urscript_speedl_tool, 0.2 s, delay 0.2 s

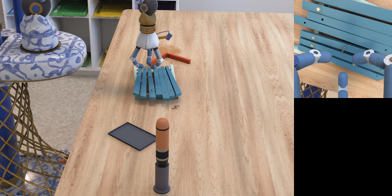R 2 822 1751, 0 100 1, -15 1 -99, 38, tips 0 -30 135, 22 13 133, -22 13 133. Base. Camera 903, 0 48 88, 100 0 0

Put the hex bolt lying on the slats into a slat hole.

speedl(in_tool([-0.005, -0.002, 0.022, 0.00, 0.00, 0.77]), a=5)
rq_move(219)
set_thumb([0.000, 0.024, -0.002])
set_index([-0.014, -0.009, 0.001])
set_middle([0.014, -0.011, 0.001])
set_base([0.000, 0.000, 0.00])
